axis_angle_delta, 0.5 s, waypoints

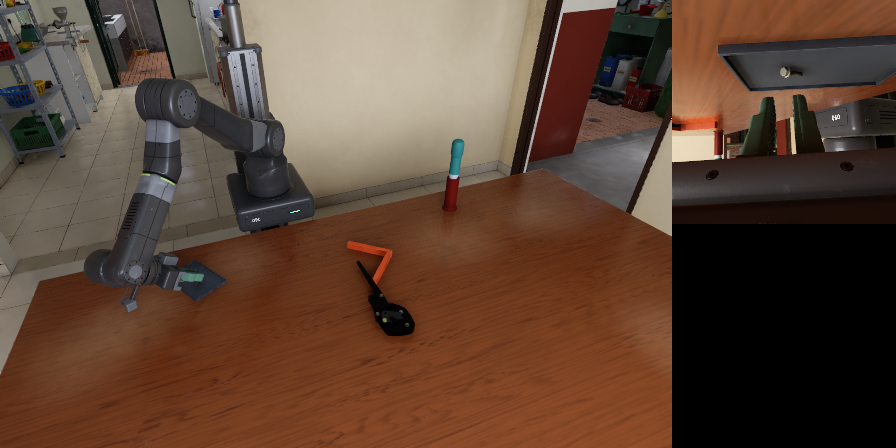R 422 -269 42, -40 67 -63, -85 -53 -2, 15. Base. Camera 1301 -164 703, -80 25 -55, 33 94 -4

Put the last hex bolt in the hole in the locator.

position: 0.4 -0.5 0.2; rotation: -0.06 -0.03 1.00 35.3
base: 0.0 0.0 0.0
